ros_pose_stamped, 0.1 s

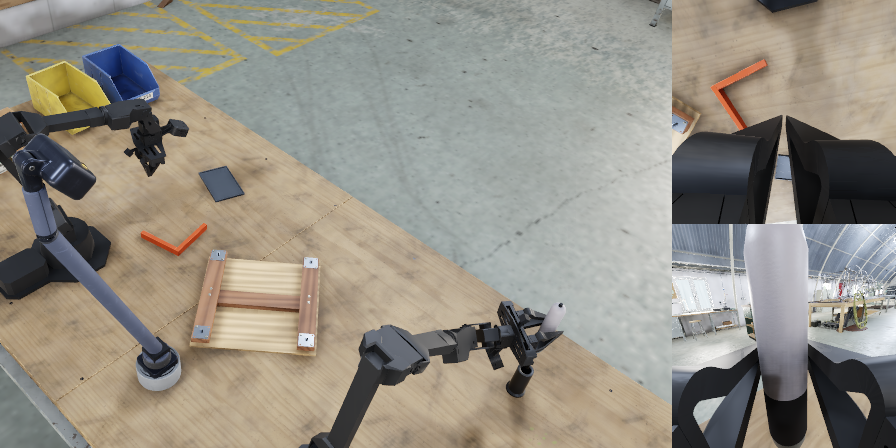R 593 -650 248, 78 -62 4, -62 -79 0, 32. L 309 420 185, 0 0 -100, 26 97 0, 3. Camera -453 -778 1339, 59 43 -69, 66 -74 10
right_pose: {position: {x: 0.5930, y: -0.6504, z: 0.2482}, orientation: {x: 0.655, y: -0.227, z: 0.681, w: 0.236}}
right_gripper: {position: 0.0318}
left_pose: {position: {x: 0.3095, y: 0.4198, z: 0.1851}, orientation: {x: 0.130, y: 0.992, z: 0.001, w: 0.001}}
left_gripper: {position: 0.0031}

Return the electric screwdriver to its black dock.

right_pose: {position: {x: 0.5935, y: -0.6501, z: 0.2360}, orientation: {x: 0.654, y: -0.227, z: 0.682, w: 0.235}}
right_gripper: {position: 0.0211}
left_pose: {position: {x: 0.3097, y: 0.4198, z: 0.1853}, orientation: {x: 0.130, y: 0.992, z: 0.000, w: 0.001}}
